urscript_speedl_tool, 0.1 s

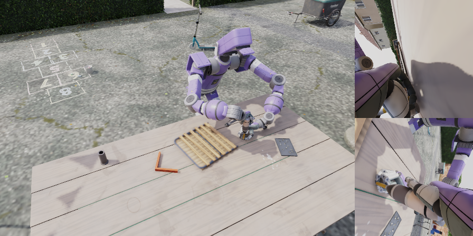R 446 895 981, 74 62 -24, 18 16 97, 0, tips 70 93 79, 21 48 93, 5 42 78, -13 44 53. L 422 1058 1027, -42 46 -78, 88 0 -47, 0, tips 18 -41 106, 19 -53 107, 7 -45 63, -10 -43 57. Base. Camera 1063, -1 64 76, 100 1 0

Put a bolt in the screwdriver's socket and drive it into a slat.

speedl(in_tool([0.001, 0.004, 0.008, 0.00, 0.00, 0.00]), a=5) # right
rq_move(255) # right
set_thumb([0.000, 0.000, 0.000]) # right
set_index([0.000, 0.000, 0.000]) # right
set_middle([0.000, 0.000, 0.000]) # right
set_ring([0.000, 0.000, 0.000]) # right
speedl(in_tool([0.000, 0.000, 0.000, 0.00, 0.00, 0.00]), a=5) # left
rq_move(255) # left
set_thumb([0.000, 0.000, 0.000]) # left
set_index([0.000, 0.000, 0.000]) # left
set_middle([0.000, 0.000, 0.000]) # left
set_ring([0.000, 0.000, 0.000]) # left
set_base([0.000, 0.000, 0.00])
